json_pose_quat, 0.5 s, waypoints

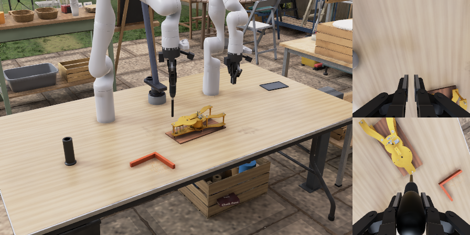R 414 -143 293, 1 4 -100, 87 -50 -1, 34. L 302 290 171, 0 0 -100, 98 -20 0, 10. Camera 1775 -952 876, -77 47 -44, 52 85 -1
{"right": {"position": [0.414, -0.143, 0.293], "rotation": [0.016, -0.866, -0.500, -0.013], "gripper": 0.034}, "left": {"position": [0.302, 0.290, 0.171], "rotation": [0.001, -0.774, -0.633, 0.002], "gripper": 0.010}}

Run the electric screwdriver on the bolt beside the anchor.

{"right": {"position": [0.414, -0.143, 0.294], "rotation": [0.016, -0.866, -0.500, -0.012], "gripper": 0.024}, "left": {"position": [0.328, 0.203, 0.160], "rotation": [-0.010, -0.924, -0.382, 0.034], "gripper": 0.013}}
